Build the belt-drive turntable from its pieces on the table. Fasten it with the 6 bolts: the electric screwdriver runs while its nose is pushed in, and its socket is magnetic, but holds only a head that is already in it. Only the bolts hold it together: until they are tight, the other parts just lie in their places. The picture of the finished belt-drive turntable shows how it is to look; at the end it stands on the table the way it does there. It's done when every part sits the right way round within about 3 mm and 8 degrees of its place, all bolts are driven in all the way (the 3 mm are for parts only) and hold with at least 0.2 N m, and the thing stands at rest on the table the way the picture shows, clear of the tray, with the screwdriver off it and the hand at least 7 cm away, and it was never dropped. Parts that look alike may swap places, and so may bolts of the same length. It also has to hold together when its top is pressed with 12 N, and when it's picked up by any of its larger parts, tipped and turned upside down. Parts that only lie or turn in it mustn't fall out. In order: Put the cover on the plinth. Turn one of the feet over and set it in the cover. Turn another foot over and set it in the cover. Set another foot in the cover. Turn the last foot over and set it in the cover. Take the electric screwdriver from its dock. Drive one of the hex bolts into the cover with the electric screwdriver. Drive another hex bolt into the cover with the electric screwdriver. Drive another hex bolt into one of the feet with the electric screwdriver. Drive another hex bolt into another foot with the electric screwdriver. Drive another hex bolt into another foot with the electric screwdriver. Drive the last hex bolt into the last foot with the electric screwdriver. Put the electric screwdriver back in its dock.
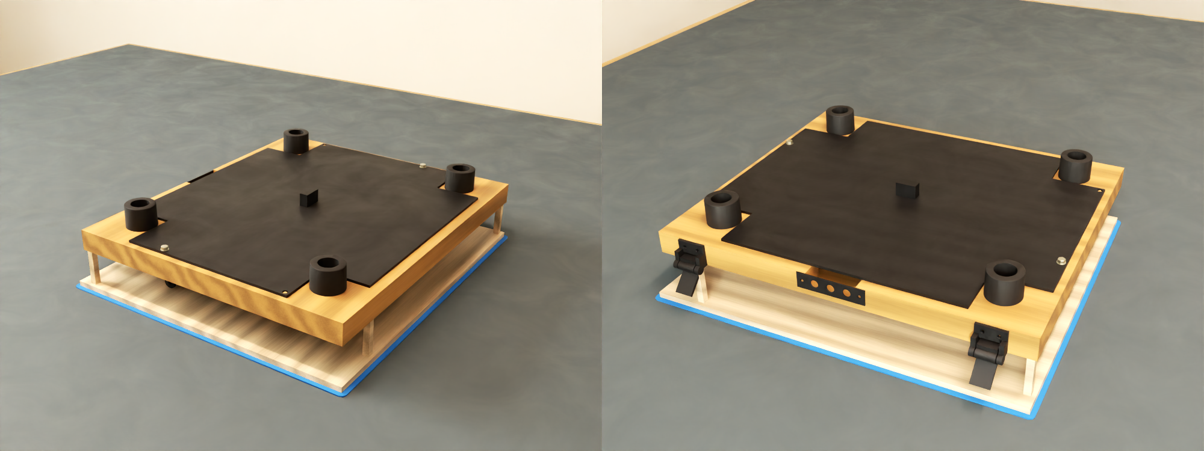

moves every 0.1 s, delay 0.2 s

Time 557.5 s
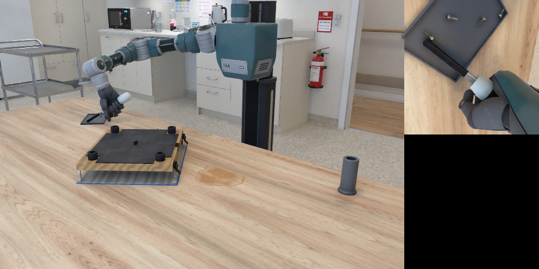C519 R412612627532568434519563575000t535564603i520538567m506537567r490533563l478532560e434550709

R503499507500494499500
R503499507500494500500
R503499507500494500500
R502499507501494500500l499508489
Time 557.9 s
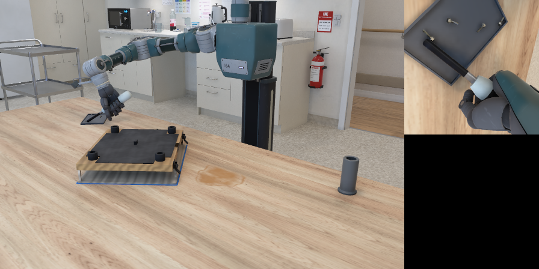C519 R413611630539568438511563577000t535564603i520538567m506537567r490533563l478532560e435550710

R502499507501494500500
R502499507500495500500
R502499507500495499500
R501499507501494499500r499509493
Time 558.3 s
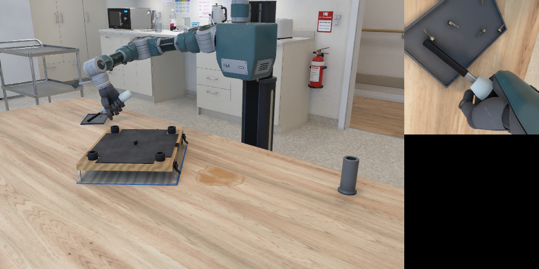C519 R414612633543568441506563577000t535564603i520538567m506537567r490533563l478532559e435549711

R501499507501494500500l500508489
R501499507500494500500m499508494
R501498507500494500500
R502498507501495500500
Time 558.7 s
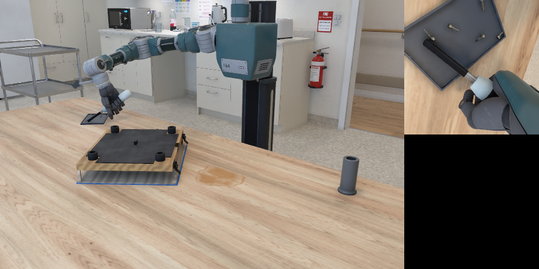C519 R414611637549568446498563577000t535564603i520538567m505537567r491533563l478532559e435549712

R502498508501495499500
R501499508501494500500
R500499508500494500500l501508489
R500499507500494500500m500508494
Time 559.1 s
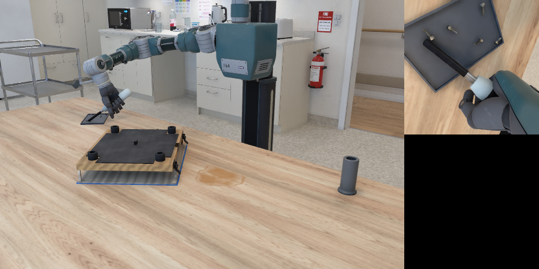C519 R414611640553568450493563577000t535564603i520538567m505537567r491533563l478532559e436548713

R499499507501495500500
R499499506501494500500
R499499506501494500500
R499500506500494500500i500508491r500509492
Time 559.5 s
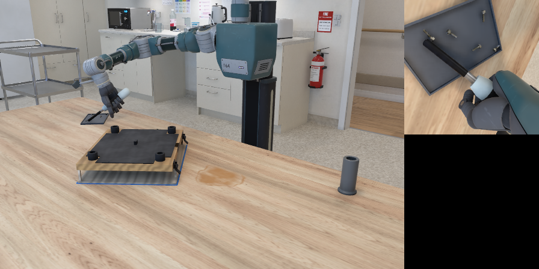C519 R414611643557568454486563576000t535564603i520538567m505537567r491533563l478532560e436548714

R500500506500495500500
R500499507501495500500
R501499507501494499500
R501498506501495499500r499509493
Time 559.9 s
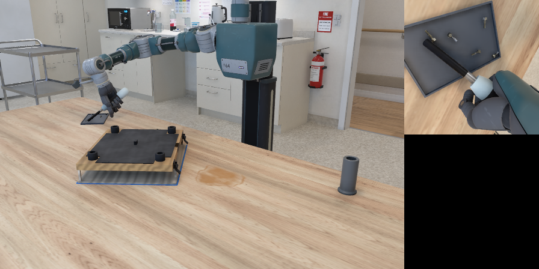C519 R413612646560569460478563575000t535564603i520538567m505537567r491533562l478532560e436548714

R503494504l500508489
R504491500500502500500
R503491494500509500500
R501494490501514500500i501508490m500508493
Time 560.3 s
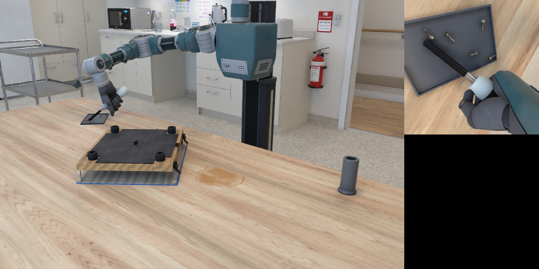C519 R414610647561568460479563575000t535564603i520538567m505537567r491533563l478532560e437547715

R500496488501515500500r498509493
R500497489500513501500
R501498494500508501500
R501498498
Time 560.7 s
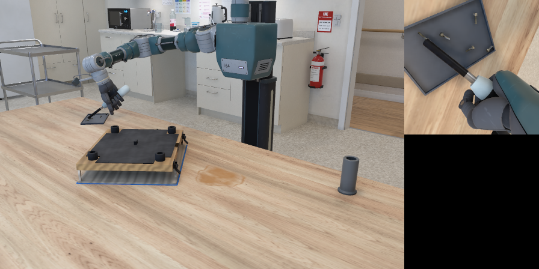C519 R413609642552568449494563578000t535564603i520538567m505537567r490533563l478532560e436547715

hold
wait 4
Rr499509492
hold
hold
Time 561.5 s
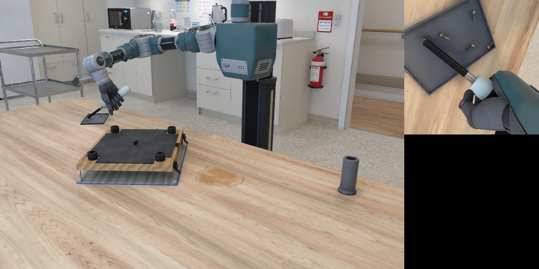C519 R413608642551568448495563578000t535564603i520538567m506537567r491533563l478532560e436547715

hold
hold
hold
hold
hold
hold
Rm500508494r499509493
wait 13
Rl499508490
hold
Ri501508489
hold
Rl500508489
hold
hold
hold
hold
hold
hold
hold
Ri500508490l501508489
hold
hold
Rm500508493
Rl500508488
hold
hold
hold
hold
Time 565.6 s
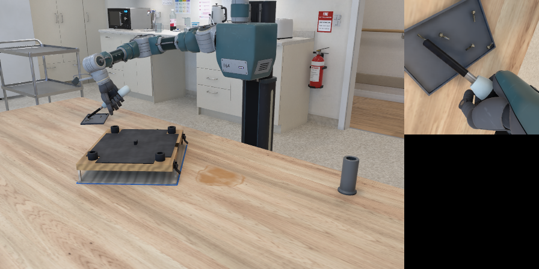C519 R413608642551568448495563578000t535564603i520538567m505537567r491533562l478532559e436547715

hold
hold
hold
Ri501508490
Rr499509492
hold
hold
Rl500508489
Rm499508494
hold
hold
hold
Rr499509493
hold
hold
Rm500508494
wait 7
R502501502
R504503504500499500500
R505505505500498500500
R505505505501498501500
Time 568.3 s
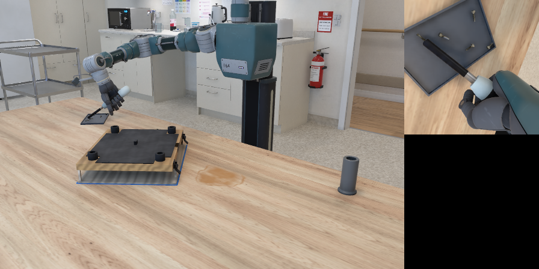C519 R414609642552568448494563577000t535564603i520538567m505537567r491533563l478532559e437547715

R503503503501498501500
R501501501
R497500499
R494499498
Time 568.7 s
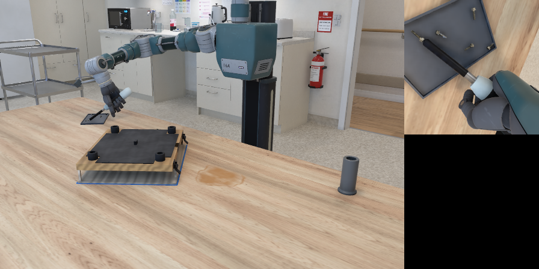C519 R415611644553568450492563577000t535564603i520538567m505537567r491533563l478532559e437548716

R494499501500497500500
R496499506500494500500
R497498509501491500500m500508493
R497499510501491500500
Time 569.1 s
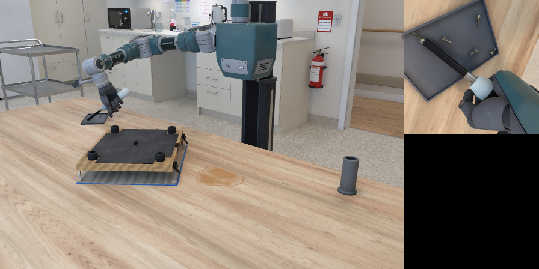C519 R412611645556568453487563576000t535564603i520538567m505537567r491533563l478532559e437548715

R497499510500491500500e499496499
R497498511500490500500
R497498511501490500500
R497499511501491500500m500508494
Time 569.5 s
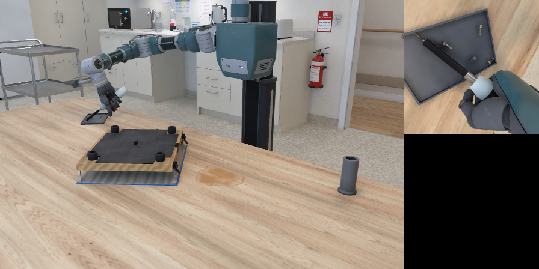C519 R411611649561568460478563574000t535564603i520538567m505537567r491533562l478532559e437547715

R497499510501491500500
R497499509501490500500
R497499508501490500500
R496500508501490500500
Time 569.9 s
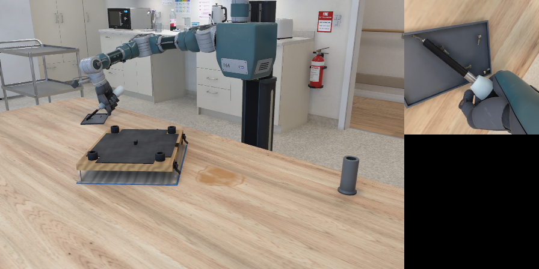C519 R409611654567568470467563570000t535564603i520538567m506537567r491533563l478532559e437547715

R495499508500489500500
R495499508500489500500
R494499508501489500500
R493499508501489501500
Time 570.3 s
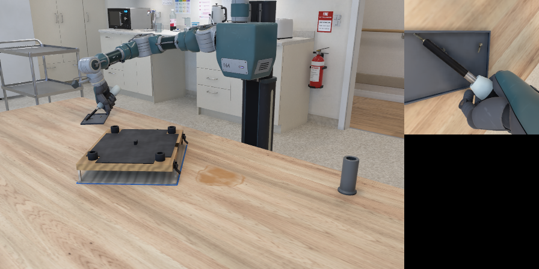C519 R407612658571568481456564563000t535564603i520538567m506537567r491533563l478532559e436547715

R493500507501489500500
R492500506501489500500
R492499505501489500500l501508489
R493498504501489500500
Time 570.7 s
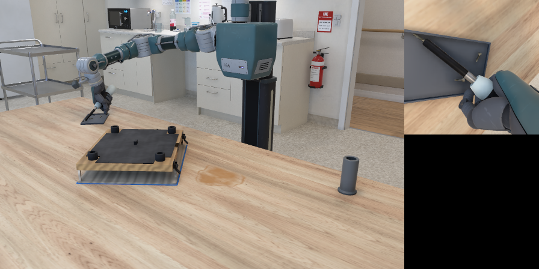C519 R403612661573568492447563556000t535564603i520538567m506537567r491533563l478532559e436547714

R497499498501493500500
R501499492
R502499489
R502498489
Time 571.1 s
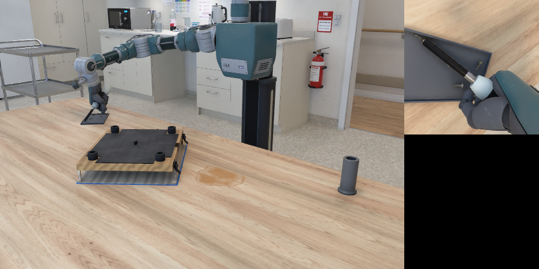C519 R401612661573568500441563550000t535564603i520538567m506537567r491533563l478532559e435547711

R502498493
hold
R501499500
R501499500l500508489
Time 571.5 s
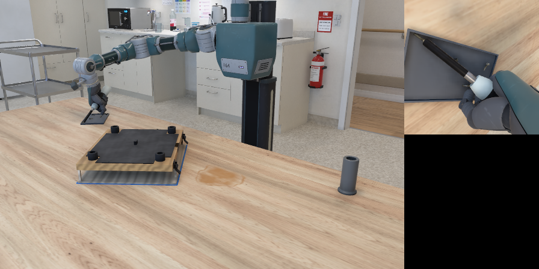C519 R401611658573568500441563551000t535564603i520538567m506537567r491533563l478532559e434548709

hold
hold
hold
hold
hold
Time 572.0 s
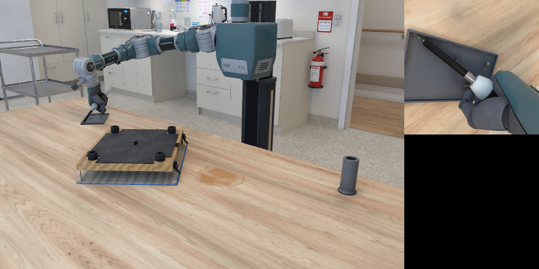C519 R401612658573568500441563551000t535564603i520538567m506537567r491533563l478532559e434548709

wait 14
Rm499508494r498510494
hold
hold
Rr499509493
Rm500508494
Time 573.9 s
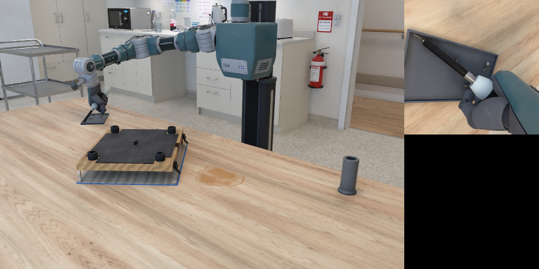C519 R401612658573568500441563551000t535564603i520538567m505537567r490533563l478532560e434548709

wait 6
Rr499509492
hold
hold
hold
hold
Ri500508491
hold
hold
hold
Rm500508493r500509493
hold
hold
hold
hold
hold
Ri501508490r499509492
hold
hold
hold
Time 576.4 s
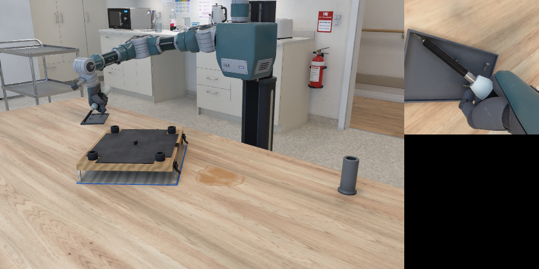C519 R401611658573568500441563551000t535564603i520538567m505537567r491533562l478532560e434548709

Rr498509493
Rl500508489
Rm500508494
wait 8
Rr499509492
hold
hold
hold
hold
hold
Rr500509493
hold
hold
hold
R497499502501496500500
R494499503501492500500r499509493
R496499501501493500500
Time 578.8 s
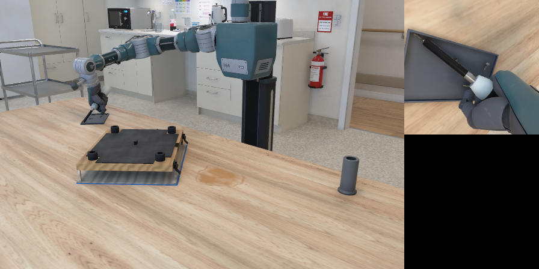C519 R401611658573568500441563550000t535564603i520538567m506537567r491533563l478532560e434548709

R501499498501498500500
R505499496501504500500
R509499494501508500500
R510500493500509500500r498509492
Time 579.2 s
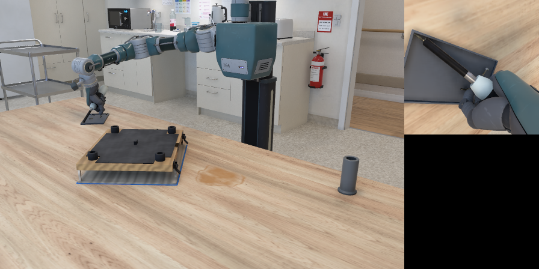C519 R400611659573568505438563547000t535564603i520538567m506537567r491533563l478532560e434548708

R510500494499509501500
R510501494499509501500
R510502494498509501500
R509501493498509501500
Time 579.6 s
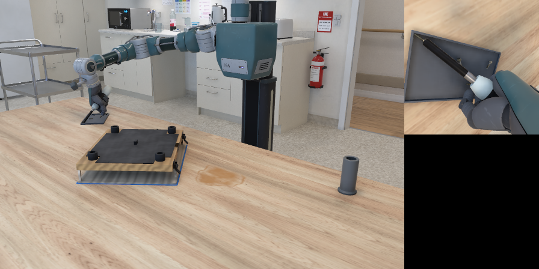C519 R403612655572569494444563554000t535564603i520538567m506537567r490533562l478532559e434548710

R509500493500509501500
R508499492500509500500
R508499491500509500500
R508499491501509500500r499509493
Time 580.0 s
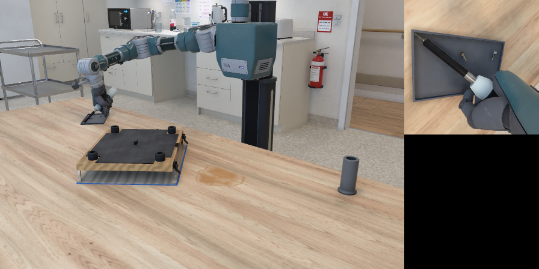C519 R406613652569570483451563560000t535564603i520538567m506537567r490533562l478532560e435548711

R508499491501509500500
R507499491500509500500
R506500491500509500500
R506500491500509500500
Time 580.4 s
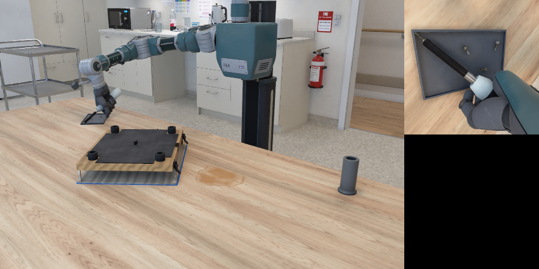C519 R409613647566570472461564566000t535564603i520538567m506537567r491533563l478532560e435549711

R507501492499509501500
R506502492498509502500
R505503491498509503500
R503502493499507502500
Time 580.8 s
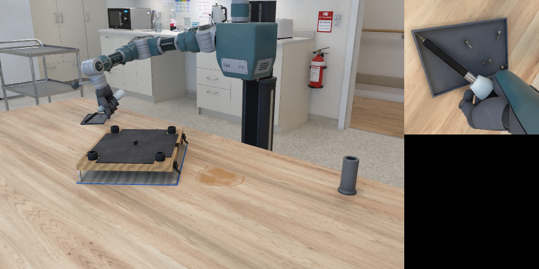C519 R411614643561570463468564570000t535564603i520538567m506537567r491533563l478532560e436549713

R503500496500505501500
R502500497500504500500
R502500497500503499500
R502500497501503499500r500509492
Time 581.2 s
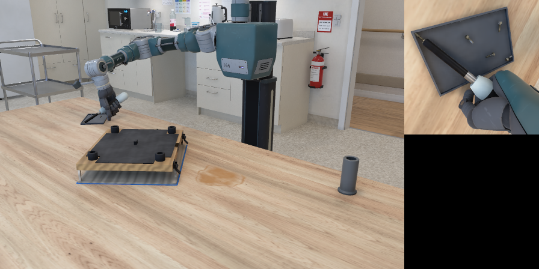C519 R412615640554571456473565571000t535564603i520538567m506537567r491533563l478532560e436549713

R502499497500503499500
R502499497495504498500
R503499497490505496500
R503499497487506496500
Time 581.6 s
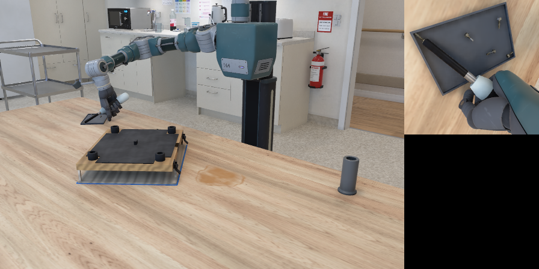C519 R412615638552569450477567570000t535564603i520538567m506537567r491533562l478532560e436549714

R503499497486506495500r499509493
R502497497486507494500
R501497497486507494500
R500496498486506493500
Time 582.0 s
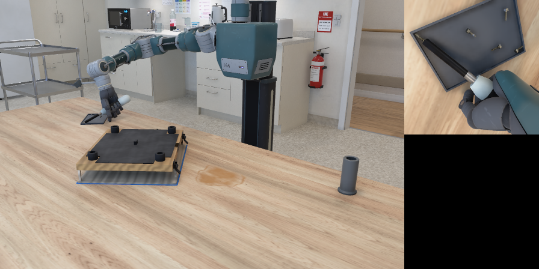C519 R413614636550554433487582556000t535564603i520538567m506537567r491533563l478532560e440548720

R500495499486506492500
R500495498486506492500r498509493
R500495498487506492500
R500495498486506492500
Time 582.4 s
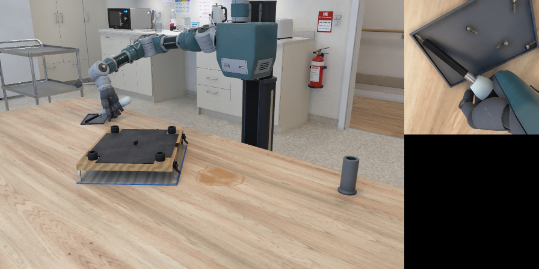C519 R412612635548536420497592540000t535564603i520538567m506537567r491533563l478532560e442547725

R501495498486505493500l501508488
R501496499486505493500
R500495499486505493500
R500495500486505492500
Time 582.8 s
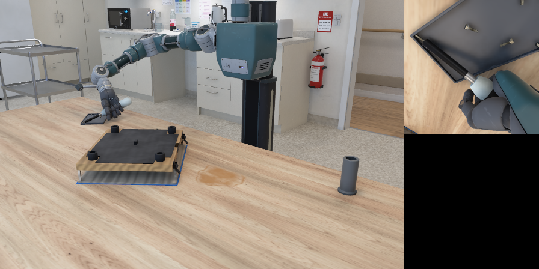C519 R412609633543511410509598517000t535564603i520538567m506537567r490533563l478532559e444547727

R500494500486505491500m499508493
R500493500487505491500
R500492500487505490500r499509492
R499492500487505490500
